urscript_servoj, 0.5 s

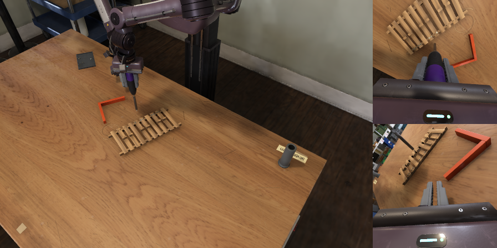R joints 44 74 -121 113 31 12 -101, 325 -160 59, 52 74 -43, 51 -67 -53, 7. L joints 111 14 -115 104 -66 15 31, 428 18 221, 0 0 -100, 54 -84 0, 31. Torso joints 771. Base. Camera 994 727 964, -53 -40 -75, -61 79 1
servoj([0.7643, 1.2872, -2.1087, 1.9646, 0.5397, 0.2173, -1.7591]) # right
rq_move(238) # right
servoj([1.9324, 0.2409, -2.0007, 1.8068, -1.1599, 0.2632, 0.5440]) # left
rq_move(183) # left
set_torso([0.771])
set_base([0.000, 0.000, 0.0000])

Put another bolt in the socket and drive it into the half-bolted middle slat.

servoj([0.8161, 1.5227, -2.0178, 2.0296, 0.2422, 0.2153, -1.0338]) # right
rq_move(235) # right
servoj([1.9100, 0.2610, -2.0496, 1.7630, -1.1349, 0.2430, 0.4417]) # left
rq_move(255) # left
set_base([0.000, 0.000, -0.0005])
